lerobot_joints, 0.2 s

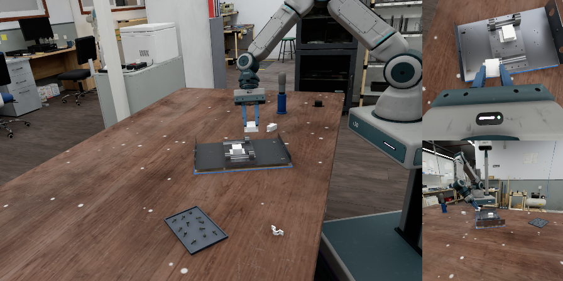R joints 43 42 27 101 21 49 -114, 563 -79 88, 10 56 -82, 98 -20 -2, 30. Torso joints 455. Base. Camera 805 971 497, -8 -91 -40, -99 12 -7
{"j1.pos": 43.1, "j2.pos": 42.3, "j3.pos": 27.4, "j4.pos": 101.3, "j5.pos": 21.4, "j6.pos": 48.8, "j7.pos": -114.3, "grip.pos": 27, "t1.pos": 455.1, "forward.pos": 0.0, "left.pos": 0.0, "turn_left.pos": 0.0}

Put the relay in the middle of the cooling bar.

{"j1.pos": 41.4, "j2.pos": 49.5, "j3.pos": 30.4, "j4.pos": 92.2, "j5.pos": 22.6, "j6.pos": 53.8, "j7.pos": -115.9, "grip.pos": 22, "t1.pos": 455.1, "forward.pos": 0.0, "left.pos": 0.0, "turn_left.pos": 0.0}
